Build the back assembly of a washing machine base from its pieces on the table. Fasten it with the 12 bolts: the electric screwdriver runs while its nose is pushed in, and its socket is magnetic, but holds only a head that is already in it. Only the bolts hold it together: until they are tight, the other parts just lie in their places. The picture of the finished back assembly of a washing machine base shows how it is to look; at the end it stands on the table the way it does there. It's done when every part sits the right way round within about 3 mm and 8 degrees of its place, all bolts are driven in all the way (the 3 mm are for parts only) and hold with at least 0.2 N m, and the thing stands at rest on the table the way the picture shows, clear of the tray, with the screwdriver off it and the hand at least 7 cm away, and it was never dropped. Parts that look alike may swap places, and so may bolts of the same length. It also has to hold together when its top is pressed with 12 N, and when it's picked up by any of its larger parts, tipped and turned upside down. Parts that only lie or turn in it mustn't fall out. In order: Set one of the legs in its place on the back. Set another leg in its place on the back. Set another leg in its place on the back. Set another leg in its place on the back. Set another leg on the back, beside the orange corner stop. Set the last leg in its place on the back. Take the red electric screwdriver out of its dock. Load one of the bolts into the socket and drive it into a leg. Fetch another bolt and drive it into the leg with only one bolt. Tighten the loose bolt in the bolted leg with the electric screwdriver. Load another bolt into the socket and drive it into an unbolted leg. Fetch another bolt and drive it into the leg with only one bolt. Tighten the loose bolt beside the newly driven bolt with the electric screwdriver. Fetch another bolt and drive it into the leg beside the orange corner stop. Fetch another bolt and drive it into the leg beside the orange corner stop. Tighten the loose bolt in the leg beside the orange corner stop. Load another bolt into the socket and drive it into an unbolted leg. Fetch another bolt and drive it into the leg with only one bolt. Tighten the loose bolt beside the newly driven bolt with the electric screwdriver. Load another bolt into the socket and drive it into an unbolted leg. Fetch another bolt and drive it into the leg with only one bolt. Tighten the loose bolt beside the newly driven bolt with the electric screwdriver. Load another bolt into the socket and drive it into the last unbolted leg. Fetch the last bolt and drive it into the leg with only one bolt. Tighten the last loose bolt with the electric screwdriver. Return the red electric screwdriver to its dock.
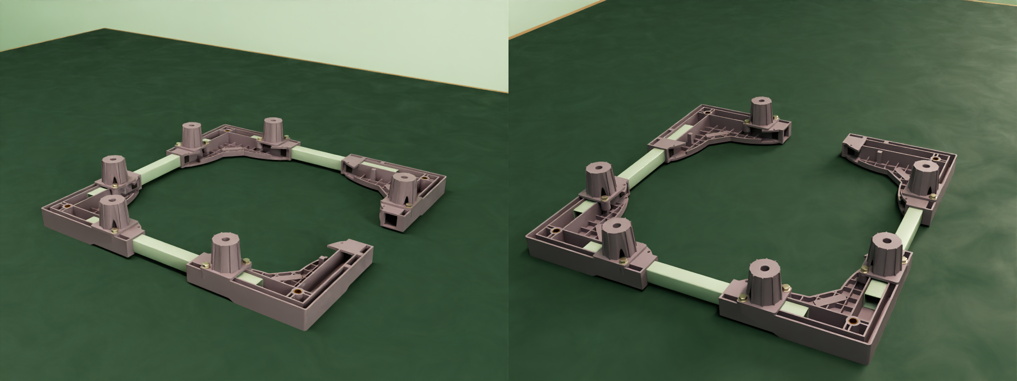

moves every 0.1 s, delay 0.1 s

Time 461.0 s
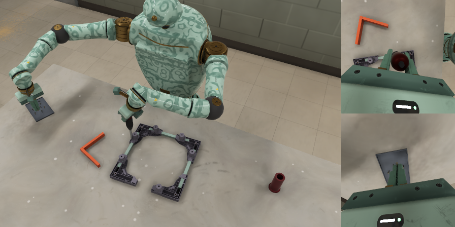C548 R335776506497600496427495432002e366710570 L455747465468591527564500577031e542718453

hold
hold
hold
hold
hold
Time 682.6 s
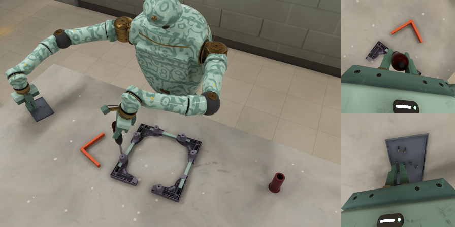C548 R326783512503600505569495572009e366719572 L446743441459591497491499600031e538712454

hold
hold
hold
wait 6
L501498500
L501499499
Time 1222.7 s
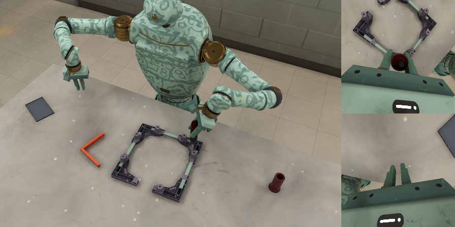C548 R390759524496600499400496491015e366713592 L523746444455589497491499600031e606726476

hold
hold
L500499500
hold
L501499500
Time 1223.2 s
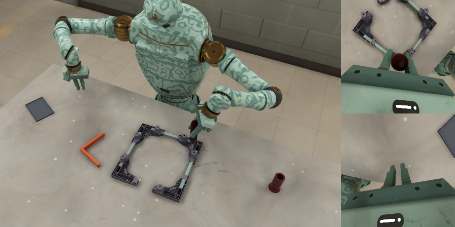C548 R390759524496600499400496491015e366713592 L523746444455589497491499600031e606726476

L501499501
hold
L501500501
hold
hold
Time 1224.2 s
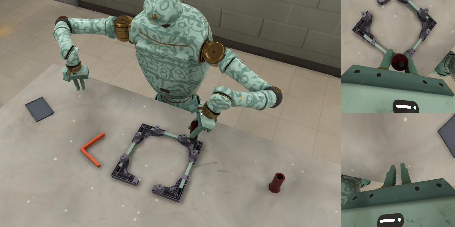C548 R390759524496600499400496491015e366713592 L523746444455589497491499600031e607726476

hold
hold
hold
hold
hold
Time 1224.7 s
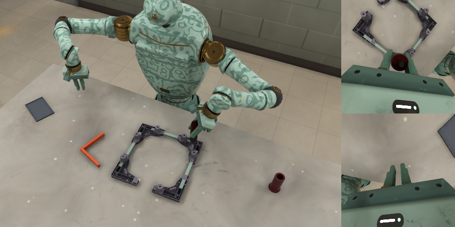C548 R390759524496600499400496491015e366713592 L523746444455589497491499600031e607726476

hold
hold
hold
hold
hold
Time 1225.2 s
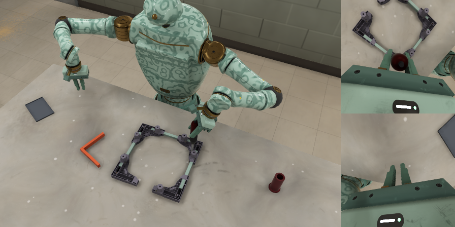C548 R390759524496600499400496491015e366713592 L523746444455589497491499600031e607726476

hold
hold
hold
hold
hold
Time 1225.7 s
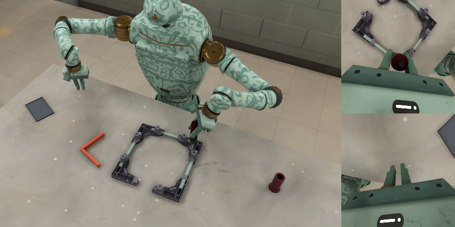C548 R390759524496600499400496491015e366713592 L523746444455589497491499600031e607726476

hold
hold
hold
hold
hold
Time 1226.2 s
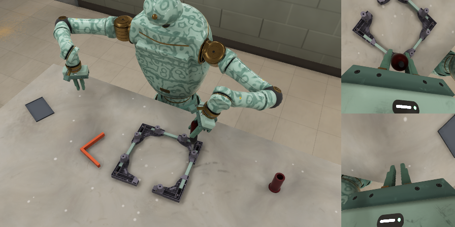C548 R390759524496600499400496491015e366713592 L523746444455589497491499600031e607726476

hold
hold
hold
hold
hold
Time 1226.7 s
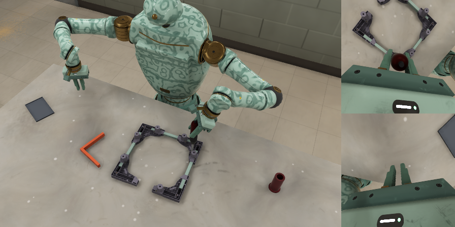C548 R390759524496600499400496491015e366713592 L523746444455589497491499600031e607726476

hold
hold
hold
hold
hold
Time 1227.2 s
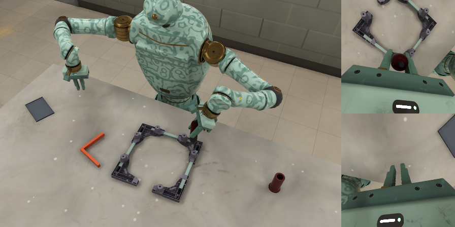C548 R390759524496600499400496491015e366713592 L523746444455589497491499600031e607726476

hold
hold
hold
hold
hold
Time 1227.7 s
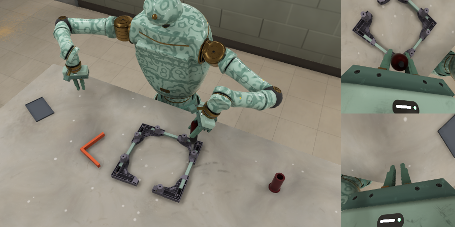C548 R390759524496600499400496491015e366713592 L523746444455589497491499600031e607726476

hold
hold
hold
hold
hold
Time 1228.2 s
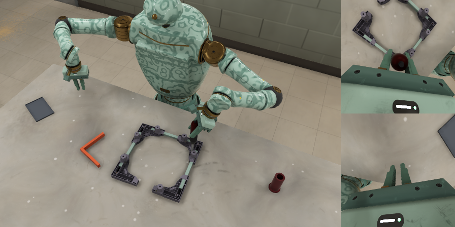C548 R390759524496600499400496491015e366713592 L523746444455589497491499600031e607726476

hold
hold
hold
hold
hold
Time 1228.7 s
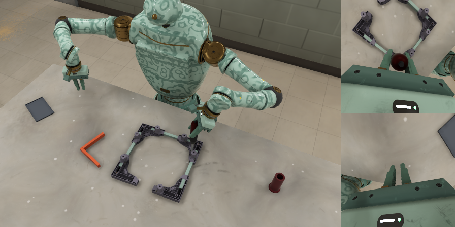C548 R390759524496600499400496491015e366713592 L523746444455589497491499600031e607726476

hold
hold
hold
hold
hold
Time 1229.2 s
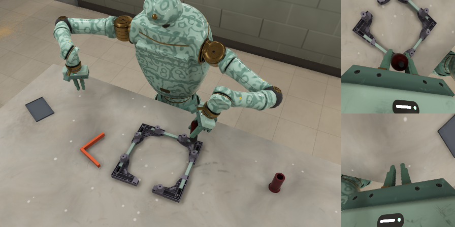C548 R390759524496600499400496491015e366713592 L523746444455589497491499600031e607726476

hold
hold
hold
hold
hold
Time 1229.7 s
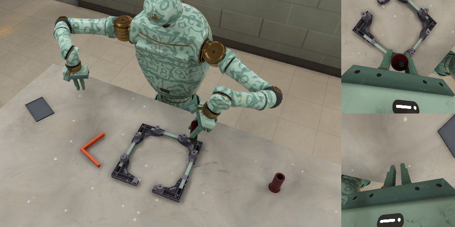C548 R390759524496600499400496491015e366713592 L523746444455589497491499600031e607726476

hold
hold
hold
hold
hold
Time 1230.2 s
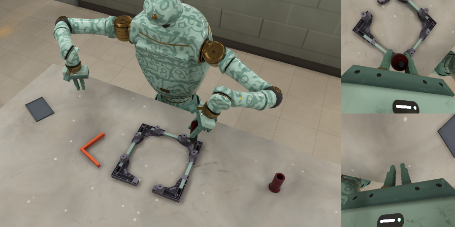C548 R390759524496600499400496491015e366713592 L523746444455589497491499600031e607726476

hold
hold
hold
hold
hold
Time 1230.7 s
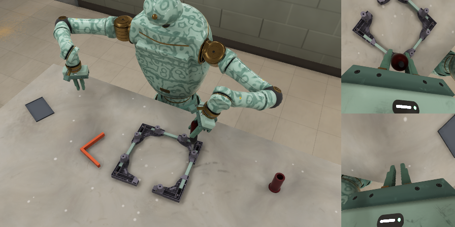C548 R390759524496600499400496491015e366713592 L523746444455589497491499600031e607726476

hold
hold
hold
hold
hold
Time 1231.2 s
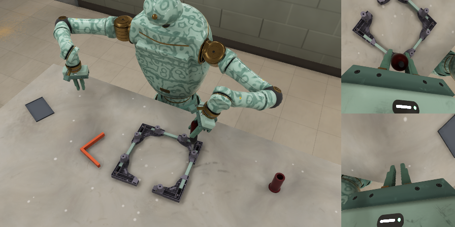C548 R390759524496600499400496491015e366713592 L523746444455589497491499600031e607726476

hold
hold
hold
hold
hold
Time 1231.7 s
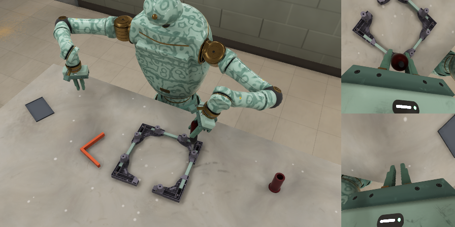C548 R390759524496600499400496491015e366713592 L523746444455589497491499600031e607726476

hold
hold
hold
L500500500
L500502500
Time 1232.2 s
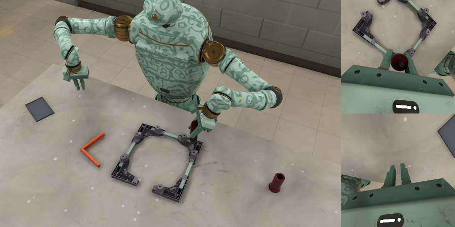C548 R390759524496600499400496491015e366713592 L523746444455589497491499600031e606726476

L501503500
L501504500
L501504500
hold
hold
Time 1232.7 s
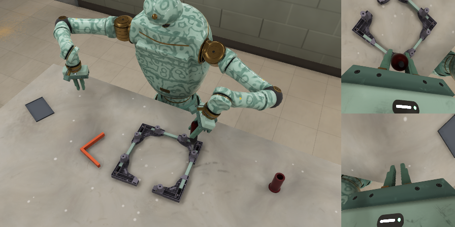C548 R390759524496600499400496491015e366713592 L523747444454589497491499600031e607726477

L500503501
hold
hold
hold
hold
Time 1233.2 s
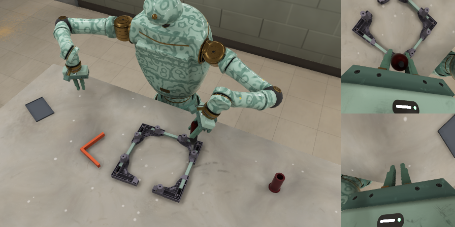C548 R390759524496600499400496491015e366713592 L523747444454589496491500600031e607727477

L500503500
hold
hold
L500503501
hold
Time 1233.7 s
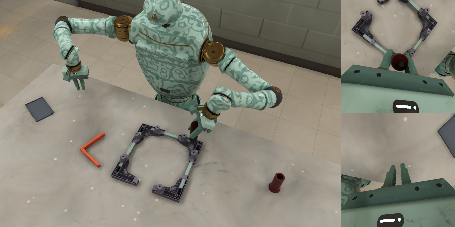C548 R390759524496600499400496491015e366713592 L523747444455589496491500600031e607727477

hold
hold
L500503500
hold
hold
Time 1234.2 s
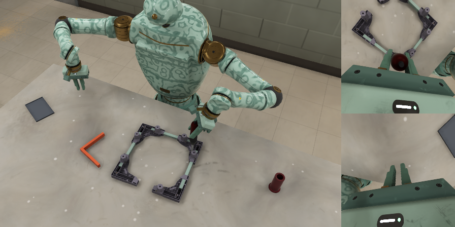C548 R390759524496600499400496491015e366713592 L523747444455589496490500600031e607727477

hold
hold
hold
hold
hold
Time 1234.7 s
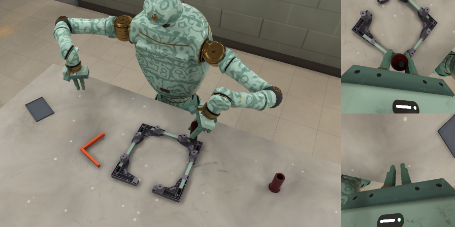C548 R390759524496600499400496491015e366713592 L523747444455589496491500600031e607727477

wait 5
L501501501
L501498501
L501498501
hold
hold
hold
hold
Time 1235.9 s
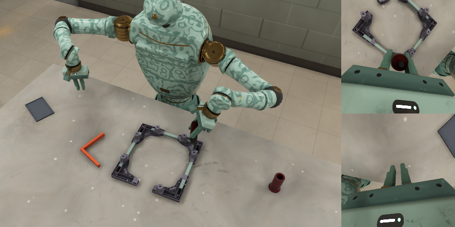C548 R390759524496600499400496491015e366713592 L523747444454589496491500600031e607726477

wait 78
L500499500
L498499500500500498500
L495499501499500496500
L490499502498500493500
L486499502497501491500
L483500503496501490500
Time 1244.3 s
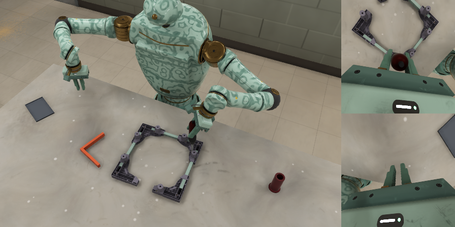C548 R390759524496600499400496491015e366713592 L520747444463593496491501600031e600727470

L482501505495500489500
L482502507495500488500
L482503507495501488500
L483504507495501488500
L485505506496500488500
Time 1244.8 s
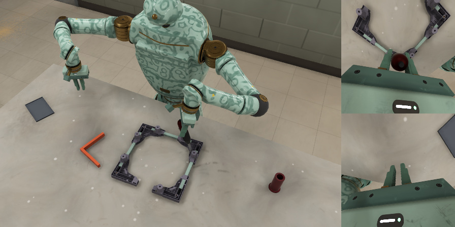C548 R390759524496600499400496491015e366713592 L512749447485598488494511599031e584723460

L488503506497500489500
L491499505497500491500
L494491503498500494500
L497483502499500497500
L499472501
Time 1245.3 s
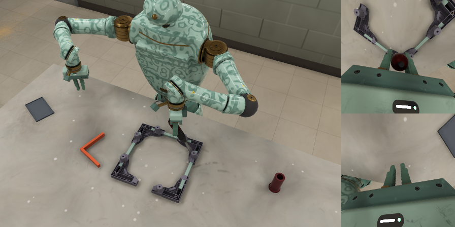C548 R390759524496600499400496491015e366713592 L506748448501599483496517598031e574715456

L500463500499499500500e500465501
L503461496499494500500e503460503
L507465490498488500500
L514474480497479500500
L520481472496472500500e511474509
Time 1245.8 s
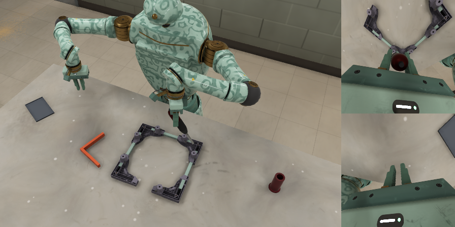C548 R390760524496600499400496491015e366713592 L508731446504598481484519597031e575698457

L526488467495467500500
L530491464494463501500
L534495465493461501500
L537494466492461501500
L540493469492462501500
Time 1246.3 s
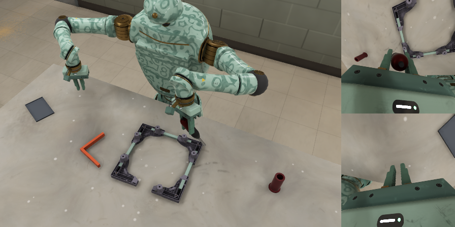C548 R390760524496600499400496491015e366712592 L523727429515596478429526566031e582690462

L543493471492462502500
L546493473491462502500
L548492476490462502500
L551492478490463502500
L552493480490463502500
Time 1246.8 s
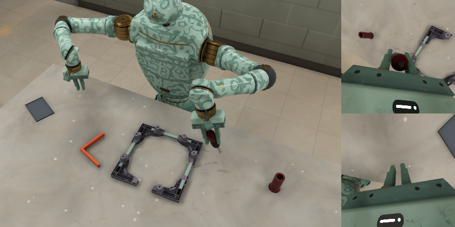C548 R390759524496600499400496491015e366712592 L545724415526594478404527501031e590688466

L553494482490463501500e514504507
Re499503499 L554495484489463501500
L553495489489465501500e513503508
L553497492490465501500
L555492496489465501500
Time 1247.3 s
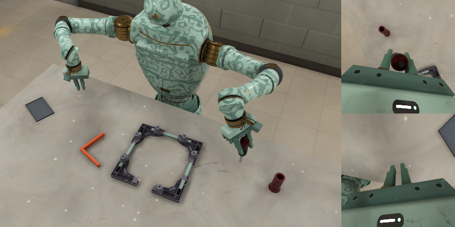C548 R390760524496600499400496491015e366712592 L572722406536591482424519438031e597689471

L558496500489466501500
L555499499490468500500
L548502500491471500500
L538504501493477500500
L528506503495484500500
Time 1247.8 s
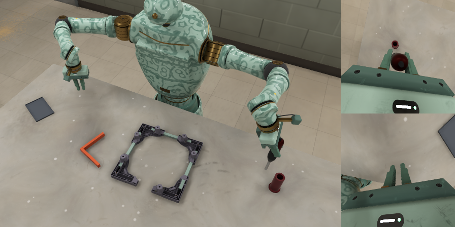C548 R390760524496600499400496491015e366712592 L599722405543590490471503404031e603692475

L515507502497491499500
L506506501498496499500
hold
hold
hold
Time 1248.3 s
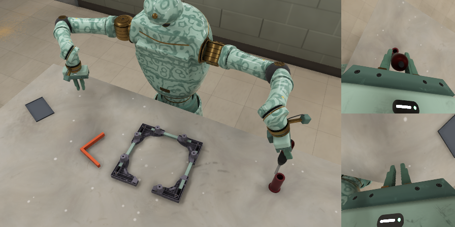C548 R390759524496600499400496491015e366712592 L605725405545589491482499402031e605694476

hold
hold
L500499501
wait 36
L502498501
L504499500
L507500499
L510502499
L511506499
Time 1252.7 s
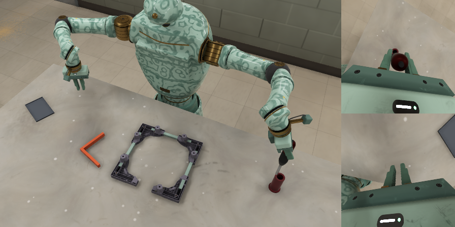C548 R390759524496600499400496491015e366712592 L607726404545589491482499402031e605695476

L510510499
L506516499500500500500
L502521499
L501526500
L501529501
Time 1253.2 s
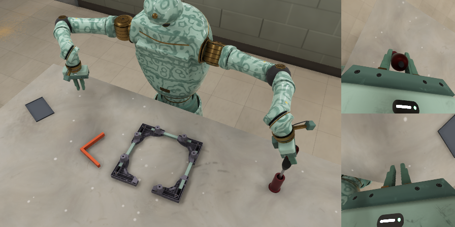C548 R390759524496600499400496491015e366712592 L611734403545589491482499402031e607699476

L500529501
L499526501
L499518501
L500511502
L500505502500500501500
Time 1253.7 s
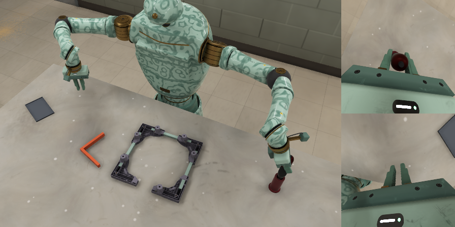C548 R390759524496600499400496491015e366712592 L611748403545589491482499402031e609703477

L501501501
hold
hold
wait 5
L499499501
L499500501
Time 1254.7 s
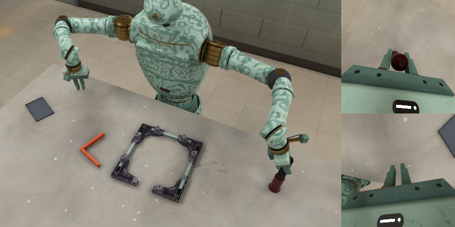C548 R390759524496600499400496491015e366712592 L611749404544589491482499402031e609703477

L500501501
L500502501
L500502501
L500501501
L500501501
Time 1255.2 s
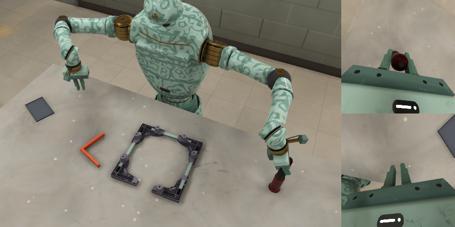C548 R390759524496600499400496491015e366712592 L611751404544589491482499402031e609703477

L500498501
hold
hold
hold
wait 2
L499499500500500500514
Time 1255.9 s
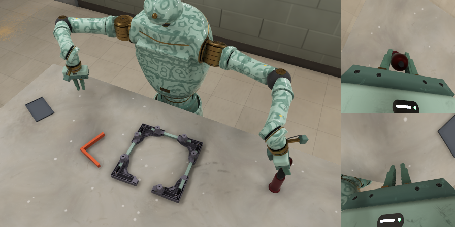C548 R390759524496600499400496491015e366712592 L611751404544589491482499402031e609703478

L499499500500500500508
hold
hold
L501500501500500500516
hold
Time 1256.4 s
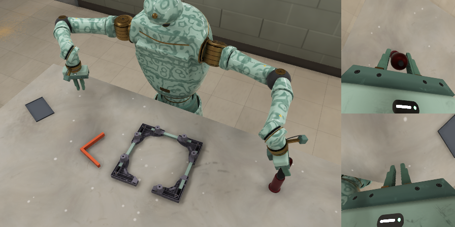C548 R390759524496600499400496491015e366712592 L611750404544589491482499402051e609703477

hold
hold
L500499500500500500504
hold
L499498501
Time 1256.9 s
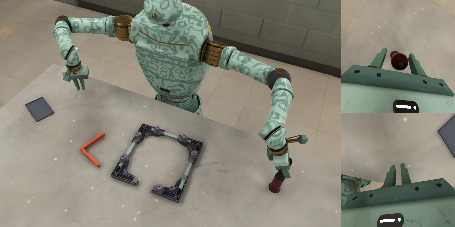C548 R390759524496600499400496491015e366712592 L611750404544589491482499402059e609703477

L497494501
L494488502
L488478503
L484469504
L481462504
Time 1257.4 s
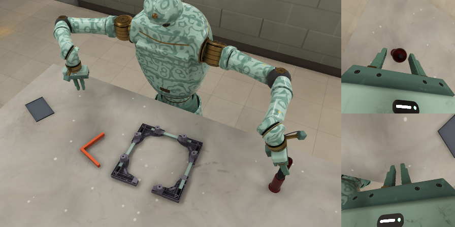C548 R390759524496600499400496491015e366712592 L606742405544589491482499402059e608701477

L480460504
L480462504
L482467504
L488477503
L493486502
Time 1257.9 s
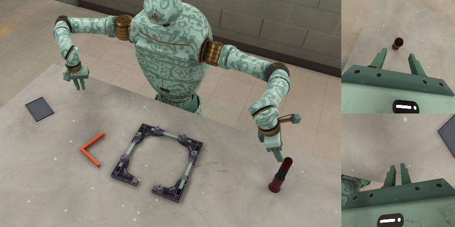C548 R390759524496600499400496491015e366712592 L597725407544589491482499402059e603693475

hold
L499497501
L500499501
hold
hold
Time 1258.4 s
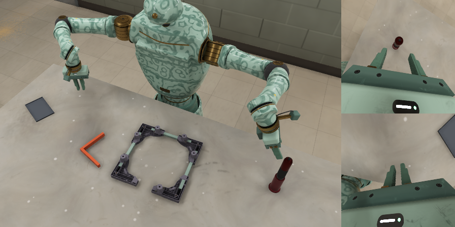C548 R390759524496600499400496491015e366712592 L596723407544589491482499402059e603692474

hold
hold
hold
hold
hold
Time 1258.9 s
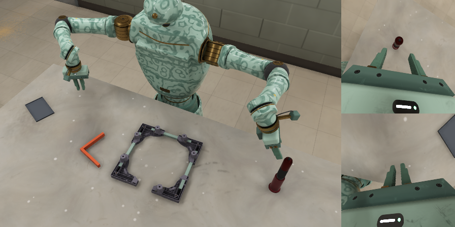C548 R390759524496600499400496491015e366712592 L596723407544589491482499402059e603692474

hold
hold
hold
hold
hold
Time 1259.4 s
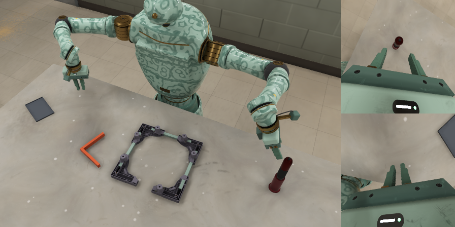C548 R390759524496600499400496491015e366712592 L596723407544589492482499402059e603692474

done
